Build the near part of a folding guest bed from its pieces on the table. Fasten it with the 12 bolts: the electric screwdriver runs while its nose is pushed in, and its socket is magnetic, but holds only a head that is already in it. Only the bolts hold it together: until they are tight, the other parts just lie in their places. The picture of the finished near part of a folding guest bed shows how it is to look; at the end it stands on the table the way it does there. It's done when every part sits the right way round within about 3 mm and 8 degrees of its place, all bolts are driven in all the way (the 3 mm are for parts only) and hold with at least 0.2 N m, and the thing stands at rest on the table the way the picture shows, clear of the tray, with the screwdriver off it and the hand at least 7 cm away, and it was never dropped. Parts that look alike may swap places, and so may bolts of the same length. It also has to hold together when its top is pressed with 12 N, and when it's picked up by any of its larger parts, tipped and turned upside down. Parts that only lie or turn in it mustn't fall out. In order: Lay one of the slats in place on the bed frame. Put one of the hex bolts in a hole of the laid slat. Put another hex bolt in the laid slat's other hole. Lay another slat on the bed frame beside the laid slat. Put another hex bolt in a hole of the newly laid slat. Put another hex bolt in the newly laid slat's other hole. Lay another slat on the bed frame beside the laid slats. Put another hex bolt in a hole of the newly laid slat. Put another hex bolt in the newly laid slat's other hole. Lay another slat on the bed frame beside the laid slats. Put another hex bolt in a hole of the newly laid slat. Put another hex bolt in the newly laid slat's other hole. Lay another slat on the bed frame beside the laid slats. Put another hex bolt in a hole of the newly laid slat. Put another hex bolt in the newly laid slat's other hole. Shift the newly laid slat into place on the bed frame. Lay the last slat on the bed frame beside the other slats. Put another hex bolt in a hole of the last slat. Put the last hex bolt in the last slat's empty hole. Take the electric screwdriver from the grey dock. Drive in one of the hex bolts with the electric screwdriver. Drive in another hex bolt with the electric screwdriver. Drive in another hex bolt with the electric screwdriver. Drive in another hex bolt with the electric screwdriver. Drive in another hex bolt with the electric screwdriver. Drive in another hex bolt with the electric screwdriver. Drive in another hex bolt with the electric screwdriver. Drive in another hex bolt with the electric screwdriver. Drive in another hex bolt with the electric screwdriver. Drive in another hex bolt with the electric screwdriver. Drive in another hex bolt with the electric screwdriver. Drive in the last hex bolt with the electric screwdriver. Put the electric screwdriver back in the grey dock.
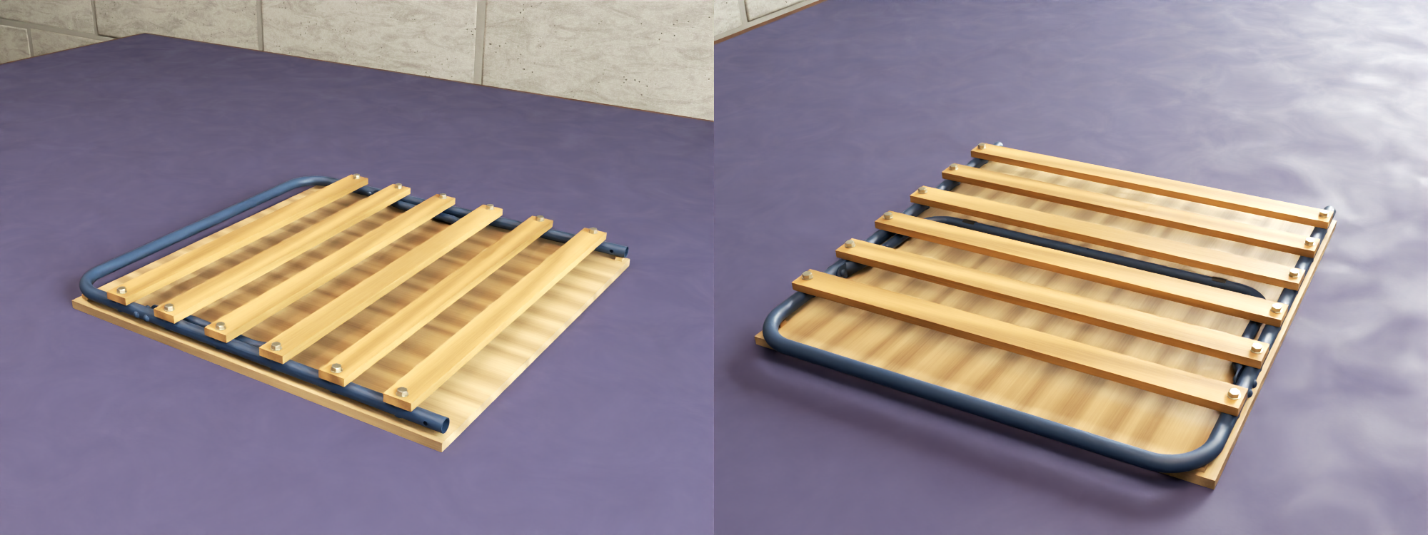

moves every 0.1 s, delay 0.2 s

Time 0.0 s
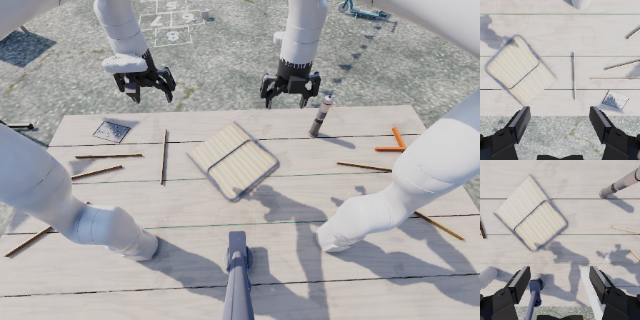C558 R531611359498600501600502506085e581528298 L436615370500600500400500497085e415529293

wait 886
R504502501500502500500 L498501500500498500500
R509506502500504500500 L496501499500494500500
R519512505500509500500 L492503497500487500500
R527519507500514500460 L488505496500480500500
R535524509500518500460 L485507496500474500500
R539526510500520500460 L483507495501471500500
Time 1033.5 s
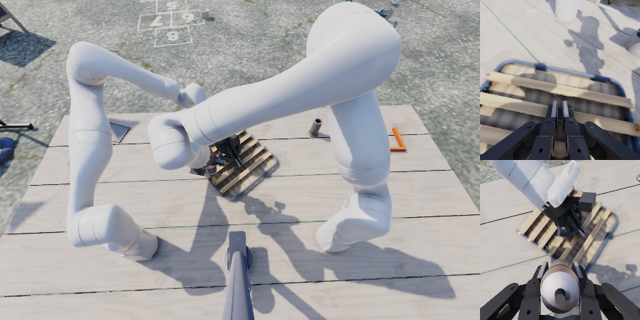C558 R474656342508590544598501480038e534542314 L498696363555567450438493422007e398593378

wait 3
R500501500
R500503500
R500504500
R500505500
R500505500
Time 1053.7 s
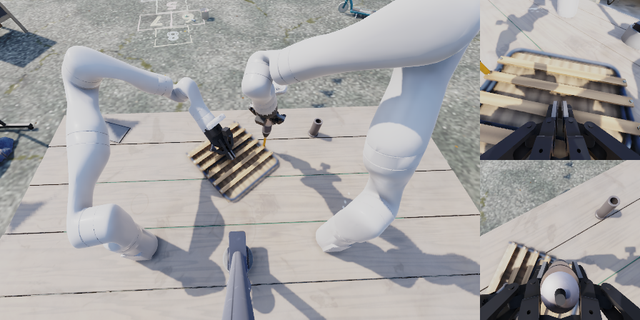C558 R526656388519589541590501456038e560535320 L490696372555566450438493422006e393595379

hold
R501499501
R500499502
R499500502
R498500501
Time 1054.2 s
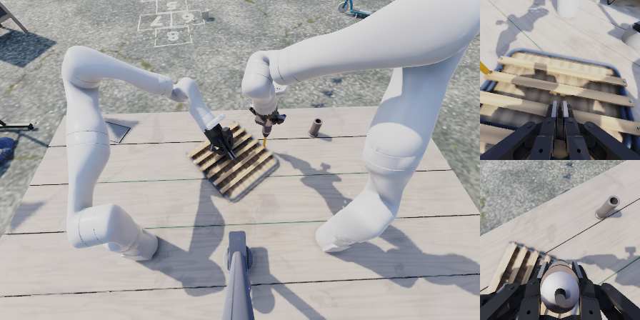C558 R526656388519589541590501456038e560535320 L490696372555566450438493422006e393595379

R498500499
R499500497
R501500497
R502500499
R502500502
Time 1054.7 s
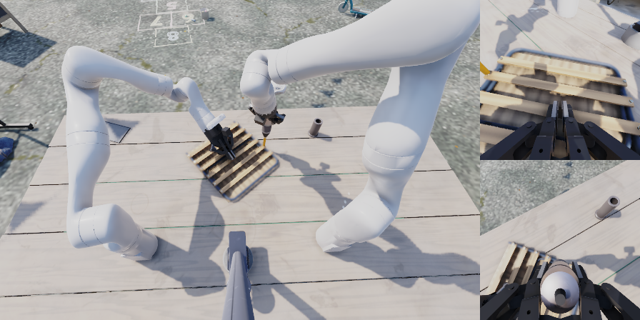C558 R526656388519589541590501456038e559535320 L490696372555566450438493422006e393595379

R501500503
R499500503
R497500500
R497500498
R498500498
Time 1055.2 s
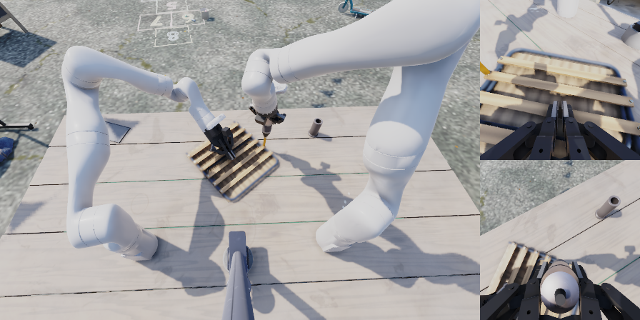C558 R526656389519590540590501455038e559535321 L490696372555566450438493422006e393595379

R501500499
R502500500
hold
hold
hold
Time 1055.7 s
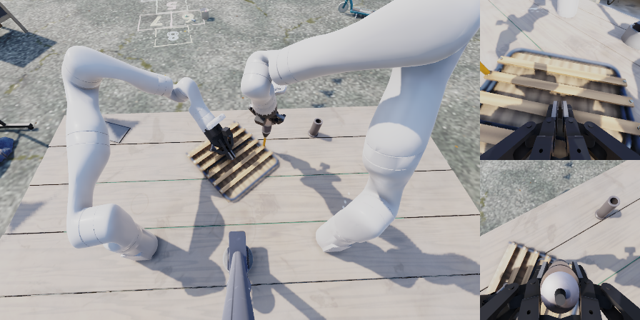C558 R526656388519589541590501456038e559535320 L490696372555566450438493422006e393595379

hold
hold
hold
hold
hold
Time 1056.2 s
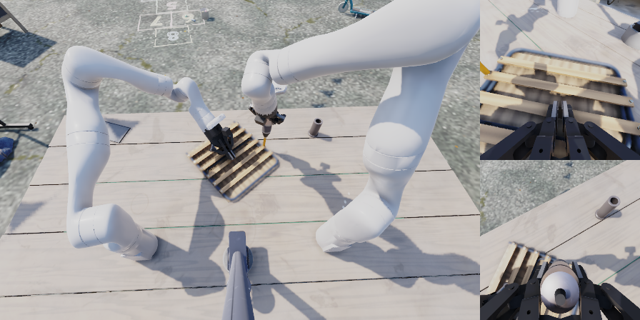C558 R526656388519589541590501456038e559535320 L490696372555566450438493422006e393595379

hold
hold
hold
hold
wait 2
R500502500
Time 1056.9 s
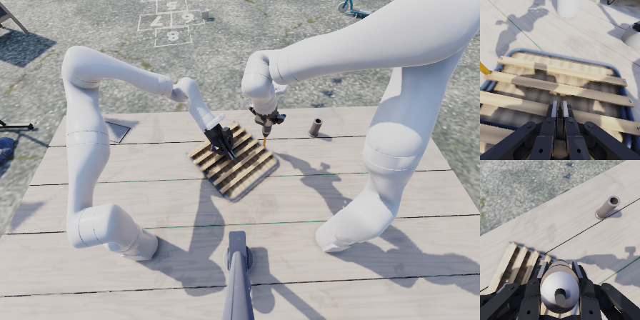C558 R526656388519589541590501456038e559535320 L490696372555566450438493422006e393595379

R500503500
R500505500
R500505500
R500505500
hold
R500504500
hold
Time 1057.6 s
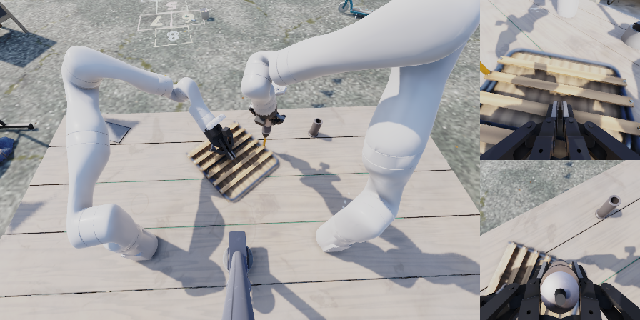C558 R526657388519589541590501456038e559535321 L490696372555566450438493422006e393595379

hold
hold
hold
hold
R500504500
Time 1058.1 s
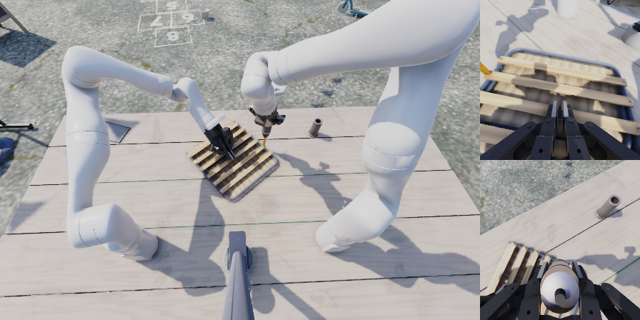C558 R526657388519589541590501456038e559535321 L490696372555566450438493422006e393595379

hold
hold
hold
hold
hold
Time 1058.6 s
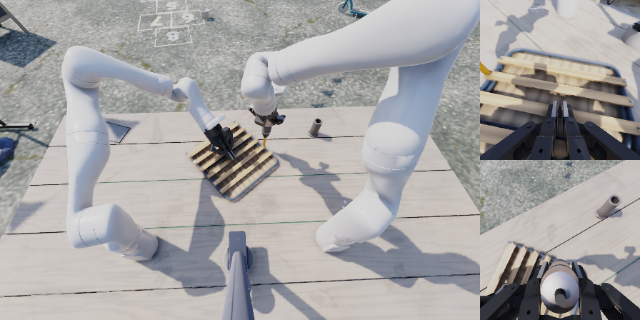C558 R526658388519589541590501456038e559535321 L490696372555566450438493422006e393595379

hold
hold
hold
R500504500
hold
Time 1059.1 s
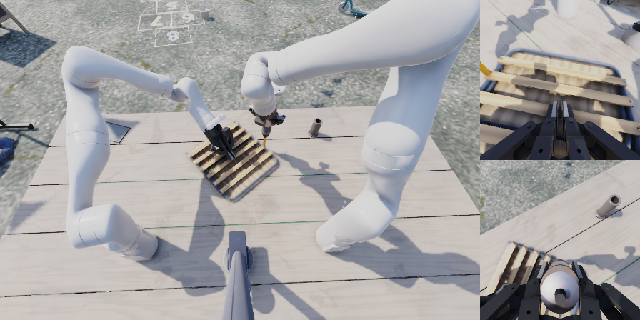C558 R526658388519589541590501456038e559535321 L490696372555566450438493422006e393595379

hold
hold
hold
hold
hold
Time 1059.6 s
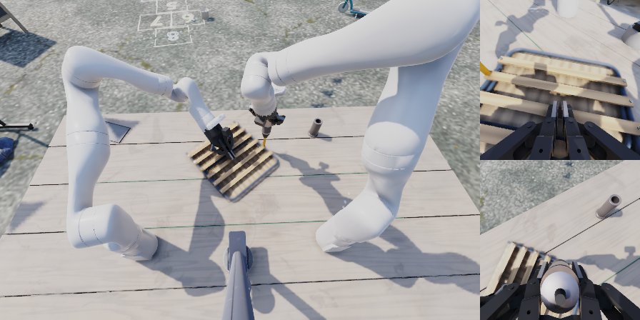C558 R526658388519589541590501456038e559535321 L490696372555566450438493422006e393595379

R500504500
hold
hold
R500503500
hold
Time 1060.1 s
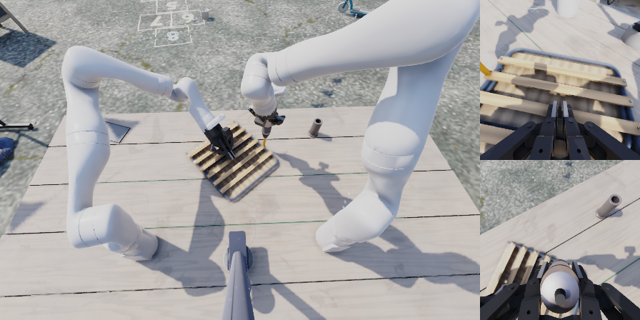C558 R526658388519589541590501455038e558535321 L490696372555566450438493422006e393595379

hold
hold
R500504500
hold
hold
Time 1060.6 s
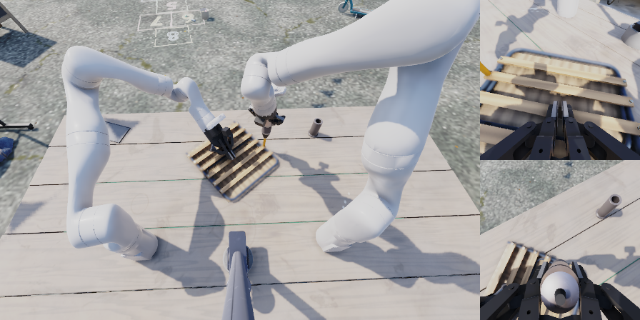C558 R526658388519589541590501455038e558535321 L490696372555566450438493422006e393595379

hold
R500504500
hold
hold
hold
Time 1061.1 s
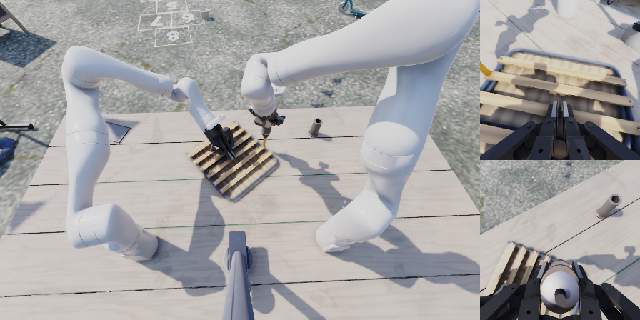C558 R526658388519589541590501455038e558535321 L490696372555566450438493422006e393595379

hold
R500504500
hold
hold
hold
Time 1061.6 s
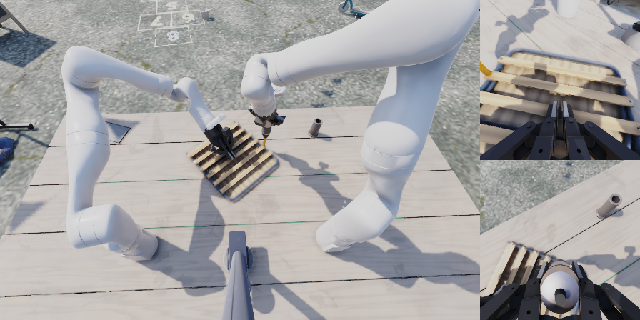C558 R526658388519589541590501455038e558535321 L490696372555566450438493422006e393595379

hold
hold
hold
hold
hold
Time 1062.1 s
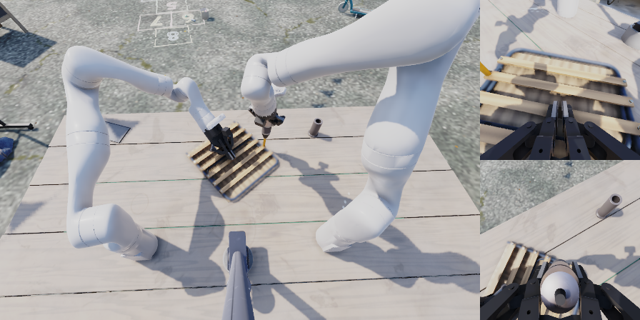C558 R526658388519589541590501455038e558535321 L490696372555566450438493422006e393595379

hold
hold
hold
hold
hold
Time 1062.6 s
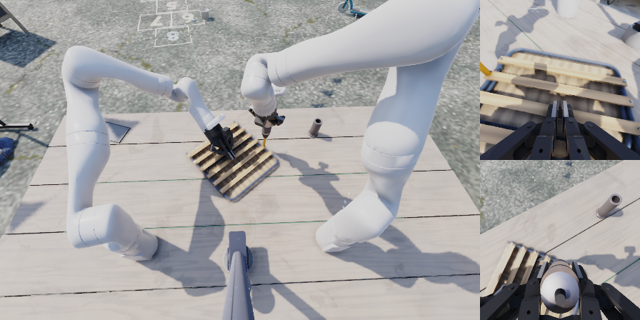C558 R526658388519589541590501455038e558535321 L490696372555566450438493422006e393595379

hold
hold
hold
hold
hold
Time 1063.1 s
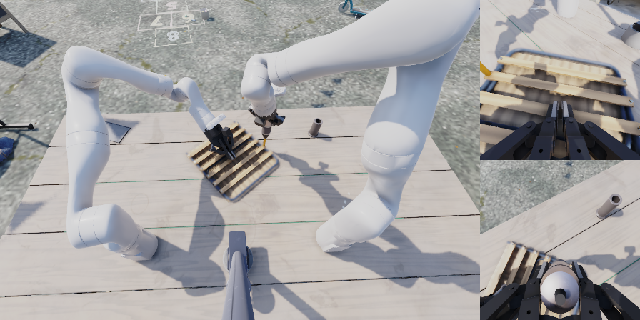C558 R526658388519589541590501455038e558535321 L490696372555566450438493422006e393595379

hold
hold
hold
hold
hold
hold
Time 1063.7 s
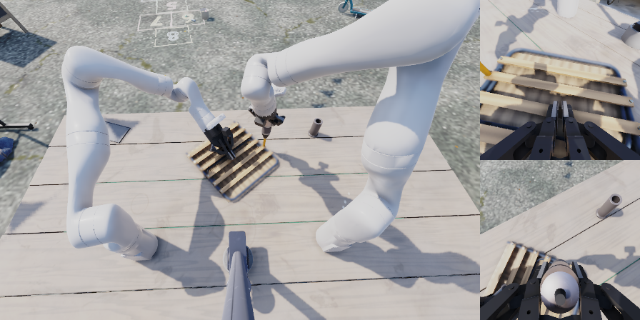C558 R526658388519589541590501455038e558535321 L490696372555566450438493422006e393595379

hold
hold
hold
hold
hold
hold
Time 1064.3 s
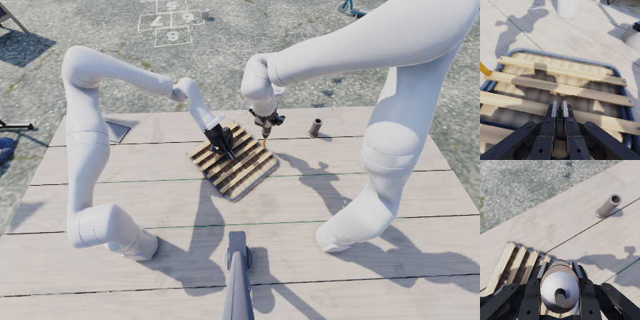C558 R526658388519589541590501455038e558535321 L490696372555566450438493422006e393595379

hold
hold
hold
R500502500
R501498500
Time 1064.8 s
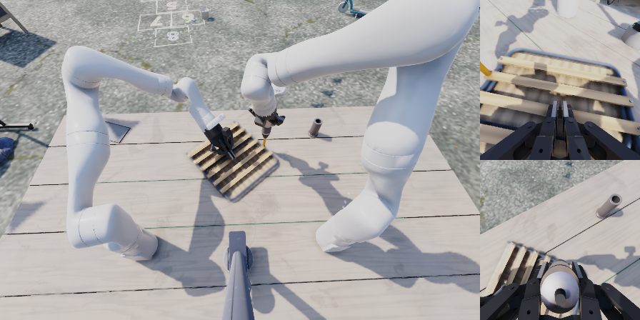C558 R526658388519589541590501455038e558535321 L490696372555566450438493422006e393595379

R500495500
R500494499
R499491500
R499486501499499500500
R496481506499496500500
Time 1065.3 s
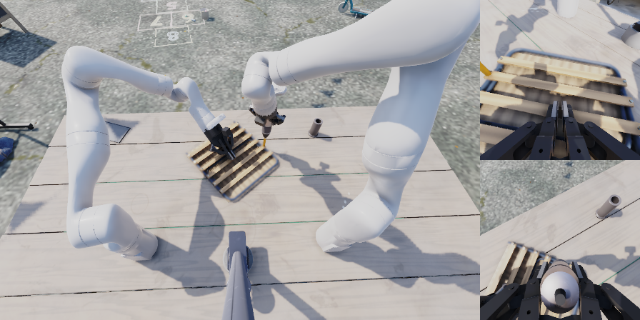C558 R526657388519589541590502456038e559535320 L490696372555566450438493422006e393595379

R491482511500492500500
R487482516501489500500
R486486517500487500500
R489494516500488500500
R491501513500490500500
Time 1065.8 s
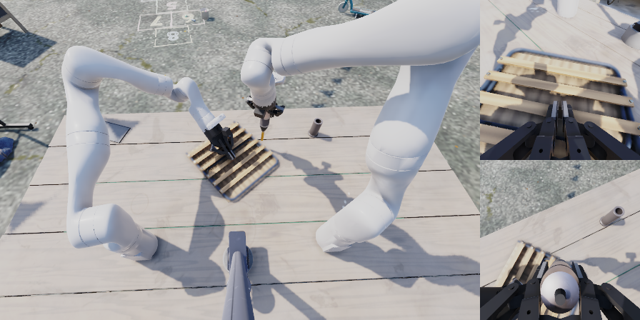C558 R522649393514589543594501467038e563534320 L490696372555566450438493422006e393595379

R494505508500493500500
R496507503
R499506500
hold
hold
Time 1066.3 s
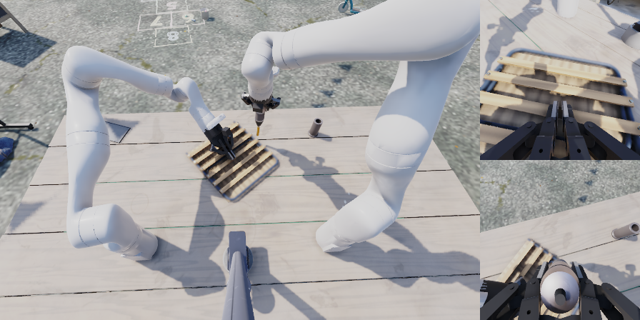C558 R519651397508590544598501480038e562535323 L490696372555566450438493422006e393595379

hold
R500499500
hold
hold
hold
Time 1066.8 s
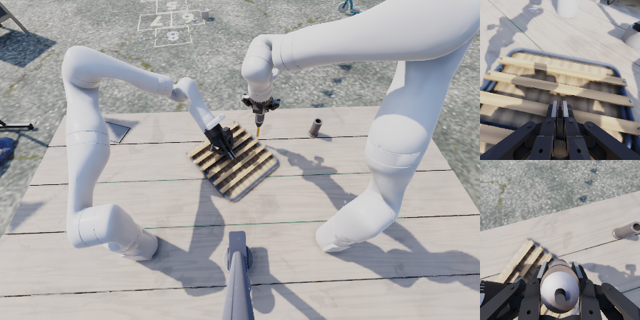C558 R519651397508590544598501480038e562535323 L490696372555566450438493422006e393595379

hold
hold
hold
hold
hold
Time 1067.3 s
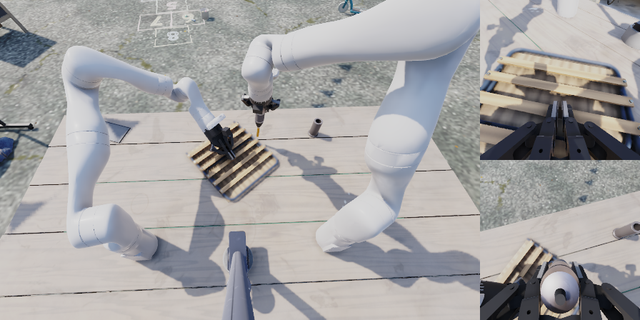C558 R519651397508590544598501480038e562535323 L490696372555566450438493422006e393595379

hold
hold
hold
hold
hold
hold
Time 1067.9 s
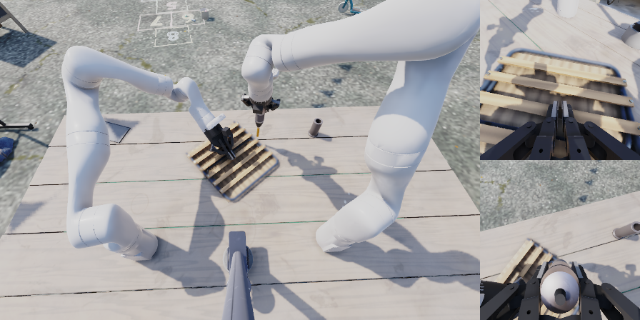C558 R519651397508590544598501480038e562535323 L490696372555566450438493422006e393595379

hold
hold
hold
hold
hold
hold
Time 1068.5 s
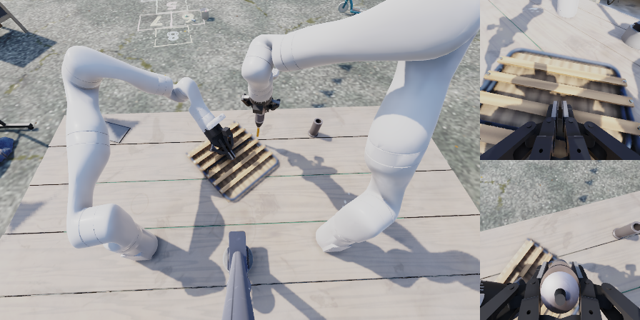C558 R519651397508590544598501480038e562535323 L490696372555566450438493422006e393595379

hold
hold
hold
hold
hold
hold
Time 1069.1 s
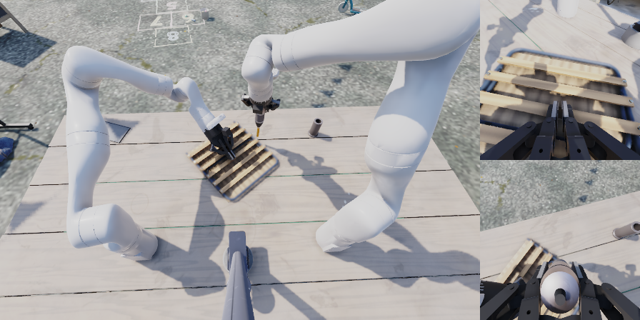C558 R519651397508590544598501480038e562535323 L490696372555566450438493422006e393595379

hold
hold
hold
hold
hold
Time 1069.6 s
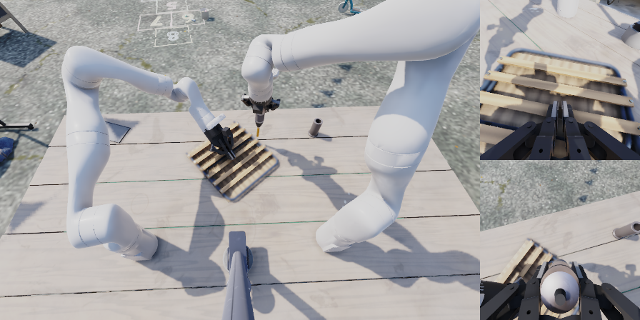C558 R519651397508590544598501480038e562535323 L490696372555566450438493422006e393595379

hold
hold
hold
hold
hold
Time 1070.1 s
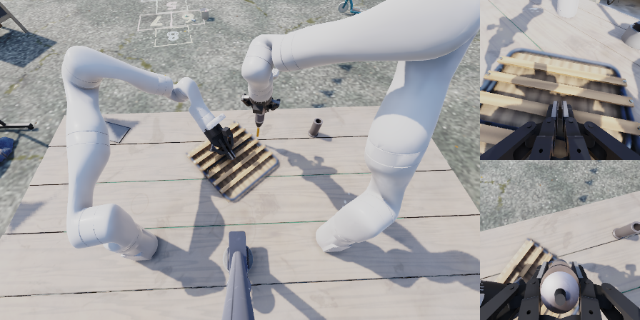C558 R519651397508590544598501480038e562535323 L490696372555566450438493422006e393595379

hold
hold
hold
hold
hold
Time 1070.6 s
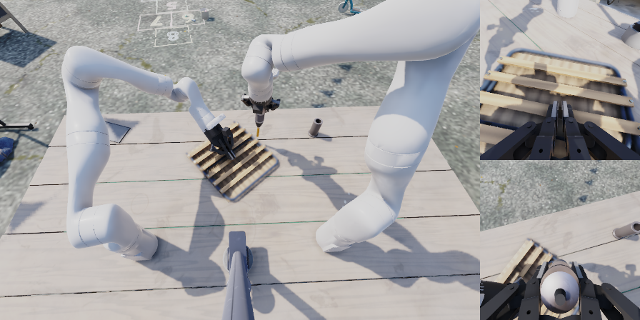C558 R519651397508590544598501480038e562535323 L490696372555566450438493422006e393595379

hold
hold
hold
hold
hold
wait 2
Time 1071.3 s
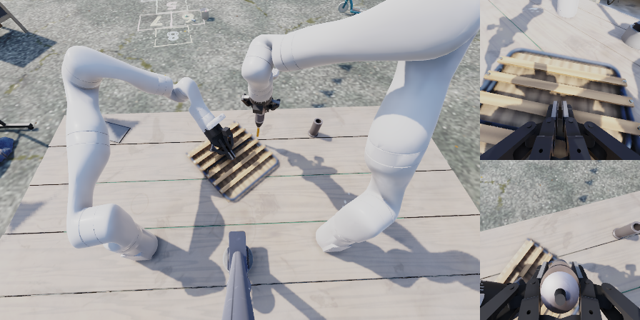C558 R519651397508590544598501480038e562535323 L490696372555566450438493422006e393595379

R500502498 L499505500
R500505496
R500508496
R500507498
R500505499
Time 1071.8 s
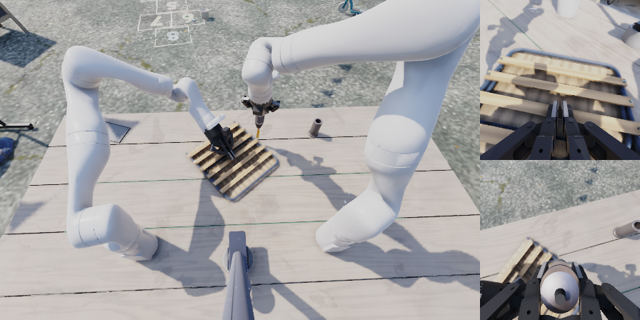C558 R519653396508589544598501480038e562535323 L490696372555566450438493422007e393595379

R499502501
R499502501
R500502501
R501501501
R501500500
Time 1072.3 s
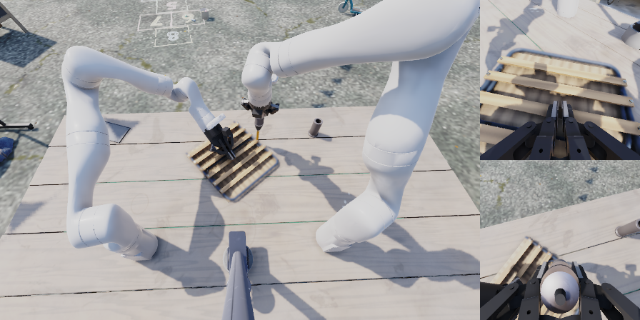C558 R519656397508590544598501480038e560536324 L490696372555566450438493422007e393595379

R502501500
R502501499
R502502499
R501503500
R500504500
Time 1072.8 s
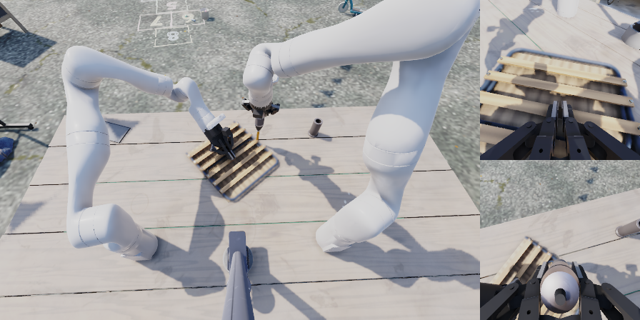C558 R519656396508590544598501480038e561536324 L490696372555566450438493422007e393595379

R500505500
R499504500
hold
R499501500
R500499500
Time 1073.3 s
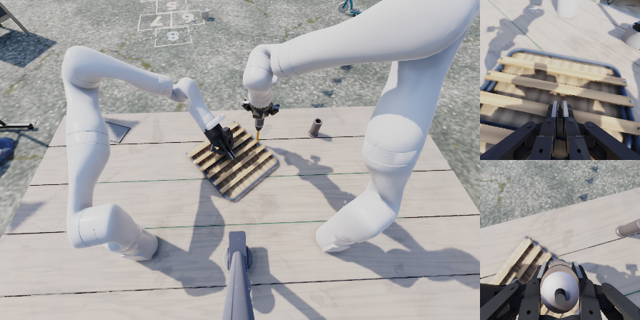C558 R519657397508590543598501480038e560536325 L490696372555566450438493422006e393595379

R499497500
R499498501
R498498501 L500504500
R497499501 L500502499
L501500499
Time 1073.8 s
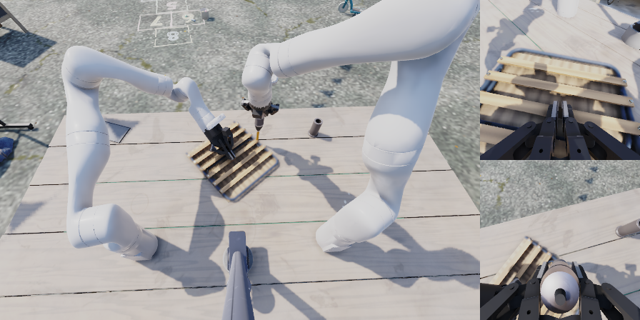C558 R519656397509590543598500480038e560536325 L490696372555566450438493422006e393595379

R498499498501499501500 L501499499
R500499498 L501498500
R501500499
R502500502
R501500503
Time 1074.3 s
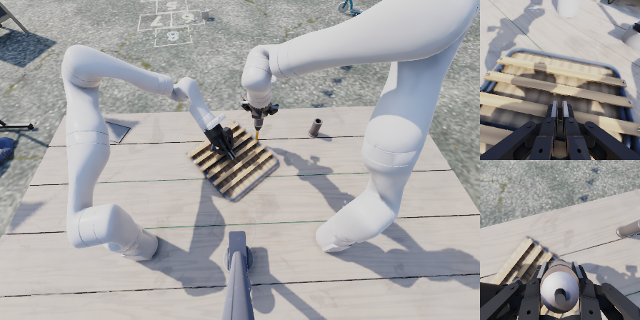C558 R518656396508589544598501480038e560536324 L490696372555567450438493422007e393594378

R499500502
R497500500
R497500499
R499500498
R502500498
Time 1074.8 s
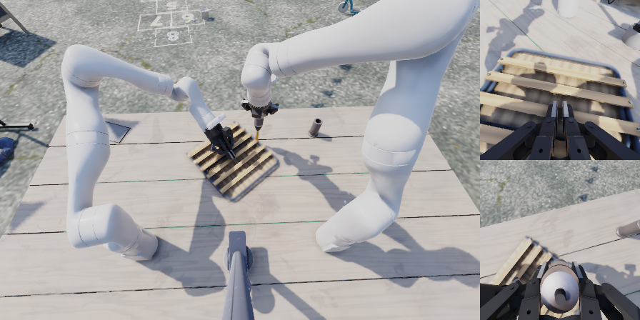C558 R518656397509589544598500480038e560536325 L490695372555567450438493422007e394594378

R503500499
R502500502
R501500503
R498500503
R497500501
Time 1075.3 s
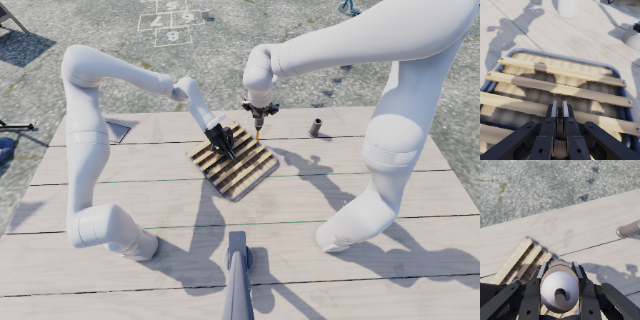C558 R519656397508590543598501480038e561536325 L490695372555567450438493422007e393594378

R498500499
R500500499
R501500499
R501500500
hold
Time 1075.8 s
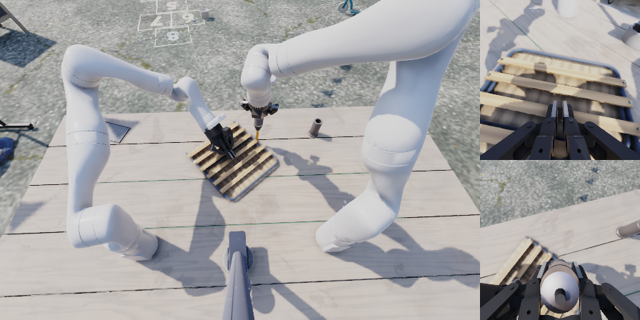C558 R518656397508590544598501480038e560536325 L490695372555567450438493422007e393594378

hold
hold
hold
hold
hold
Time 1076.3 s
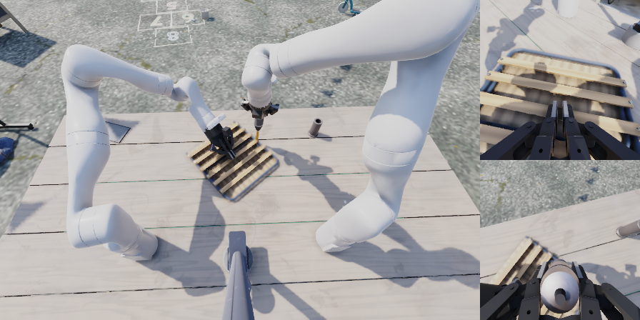C558 R519656397508590544598501480038e560536325 L490695372555567450438493422007e393594378

hold
hold
hold
hold
hold
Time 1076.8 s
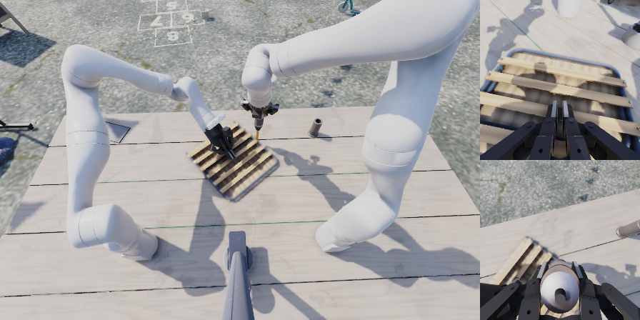C558 R519656397508590544598501480038e560536325 L490695372555567450438493422007e393594378

hold
R500502500
R500503500
R500505500
R500505500
